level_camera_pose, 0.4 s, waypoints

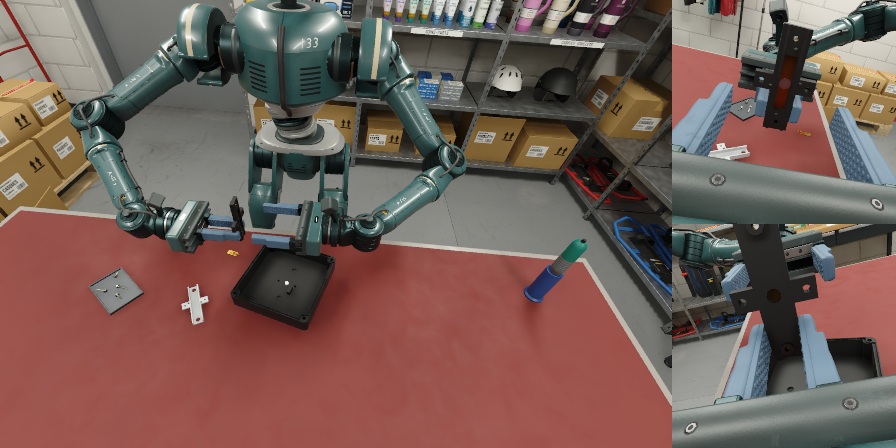R -185 477 445, 100 0 -7, -7 0 -100, 24. L -123 448 439, -100 0 8, 8 0 100, 79. Base. Camera 677, 4 71 70, 100 -5 0
R454619361600500493493500400024 L469612360400500508508500600079 B500500500

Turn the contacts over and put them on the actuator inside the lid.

R454619361600500493493500400000 L459611361400501507507499600071
